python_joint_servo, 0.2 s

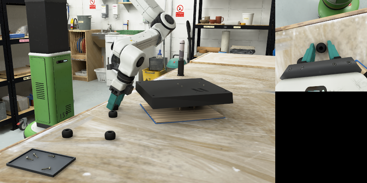R joints -22 46 122 106 117 76 83, 497 -259 20, -42 0 -91, 0 100 0, 43. Torso joints 567. Base. Camera 1106 -1212 375, -45 86 -26, 89 46 0
arm.servo_j([-0.392, 0.795, 2.126, 1.855, 2.042, 1.333, 1.453])
arm.gripper.move(0.043)
torso.move(0.567)
base.move(0.000, 0.000, 0.000)

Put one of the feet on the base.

arm.servo_j([-0.391, 0.795, 2.126, 1.853, 2.041, 1.332, 1.454])
arm.gripper.move(0.038)
